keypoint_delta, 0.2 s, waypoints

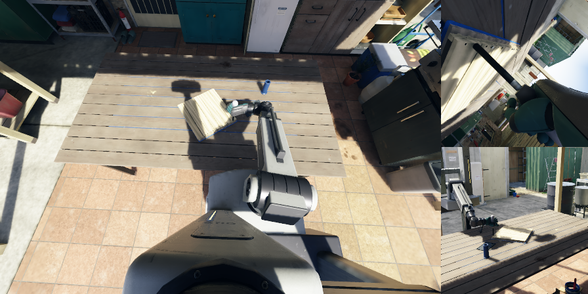R 40 742 573, -68 5 73, -71 18 -68, 0, tips 35 66 101, 18 32 74, 5 29 74, -8 26 68, -19 28 69. Base. Camera 883, 0 93 36, 100 0 0

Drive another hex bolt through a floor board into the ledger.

R500494500501500501501500501t498502499i501500500m500500500r499501487l501500480 B500500500
